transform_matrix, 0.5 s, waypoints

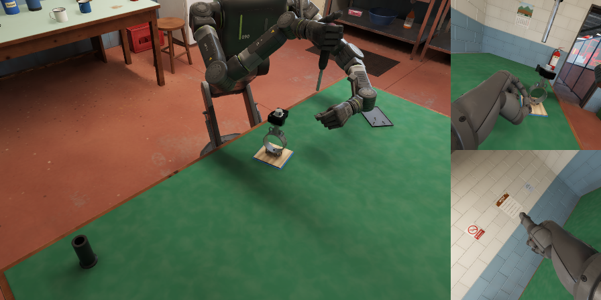R 608 88 473, 58 81 8, 80 -59 12, 0, tips 67 94 80, 22 43 72, 5 39 69, -11 38 69, -29 47 73. L 559 61 128, -35 -83 -44, -78 52 -34, 0, tips 18 -39 106, 19 -52 108, 7 -44 68, -10 -42 61, -22 -40 55. Base. Camera 1429 -578 835, -73 24 -64, 31 95 0
right matrix: -0.139 0.801 0.582 0.608 0.006 -0.587 0.810 0.088 0.990 0.116 0.077 0.473; gripper: 0.000; thumb: 0.067 0.094 0.080; index: 0.022 0.043 0.072; middle: 0.005 0.039 0.069; ring: -0.011 0.038 0.069; little: -0.029 0.047 0.073
left matrix: -0.511 -0.784 -0.351 0.559 -0.223 0.516 -0.827 0.061 0.830 -0.345 -0.438 0.128; gripper: 0.000; thumb: 0.018 -0.039 0.106; index: 0.019 -0.052 0.108; middle: 0.007 -0.044 0.068; ring: -0.010 -0.042 0.061; little: -0.022 -0.040 0.055
base: 0.000 0.000 0.000

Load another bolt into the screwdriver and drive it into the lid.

right matrix: -0.135 0.801 0.583 0.608 0.011 -0.587 0.810 0.088 0.991 0.116 0.071 0.473; thumb: 0.064 0.096 0.080; index: 0.022 0.044 0.069; middle: 0.005 0.041 0.065; ring: -0.012 0.040 0.066
left matrix: -0.226 -0.937 -0.265 0.582 -0.046 0.282 -0.958 0.047 0.973 -0.205 -0.107 0.145; thumb: 0.018 -0.041 0.105; index: 0.019 -0.050 0.107; middle: 0.007 -0.044 0.067; ring: -0.011 -0.042 0.060; little: -0.021 -0.040 0.055
